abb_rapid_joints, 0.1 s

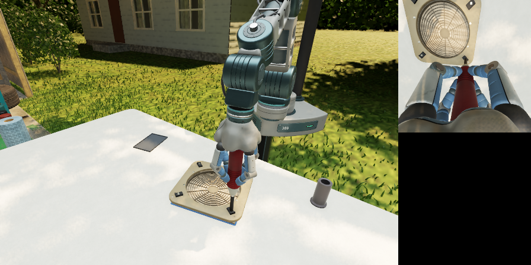R joints 37 3 15 113 1 51 -58, 459 -333 167, 0 -1 -100, 96 29 0, 27, tips 0 -21 156, 23 0 156, 0 25 156, -22 0 157. Torso joints 583. Base. Camera 879 -498 523, -87 15 -47, 17 98 0
MoveAbsJ [37.4,3.1,15.5,112.9,0.5,51.0,-58.1], vmax, fine, tool0;
g_MoveTo 27.1;
Set_thumb [0.0,-20.6,156.2];
Set_index [23.4,0.0,156.2];
Set_middle [0.0,25.4,156.0];
Set_ring [-22.4,0.0,157.0];
Set_torso [582.9];
Set_base [0.0,0.0,0.0];

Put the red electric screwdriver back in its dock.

MoveAbsJ [37.4,3.1,15.8,112.9,0.6,50.8,-58.1], vmax, fine, tool0;
g_MoveTo 12.2;
Set_thumb [1.0,1.4,143.5];
Set_index [-13.6,-5.0,132.1];
Set_middle [3.0,-9.6,134.0];
Set_ring [17.6,-4.0,128.0];
Set_base [0.0,-0.2,0.0];
